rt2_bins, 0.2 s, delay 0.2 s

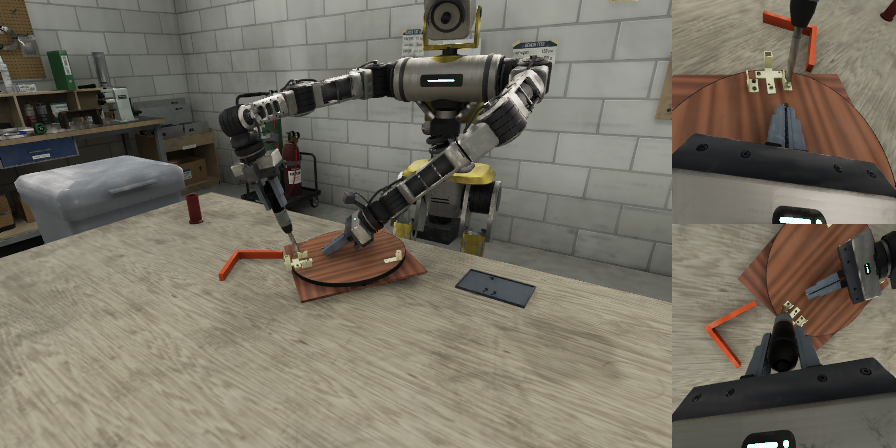R 562 -258 176, -21 24 -95, -20 94 28, 30. L 496 -155 42, 36 -71 -60, -90 -44 -1, 2. Base. Camera 1280 328 481, -80 -47 -37, -49 87 -4

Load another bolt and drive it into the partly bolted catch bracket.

0 128 127 128 130 128 127 255 128 128 128 128 128 128 255 128 128 128
